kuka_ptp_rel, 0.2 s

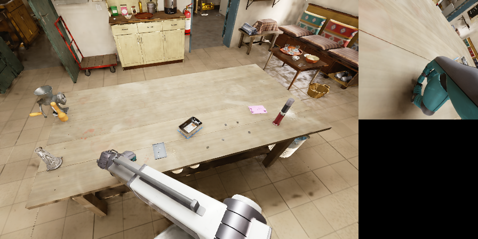R joints -40 70 128 -35 -71 81, 558 309 9, -15 -11 -98, 85 -53 -7, 0, tips 17 36 104, 19 58 104, 7 33 72, -8 29 66, -17 30 58. Torso joints 685. Base. Camera 30 151 904, 66 -19 -73, -27 -96 0

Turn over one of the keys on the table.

PTP_REL {A1 -0.55, A2 0.24, A3 14.1, A4 -0.87, A5 -4.05, A6 -2.74}
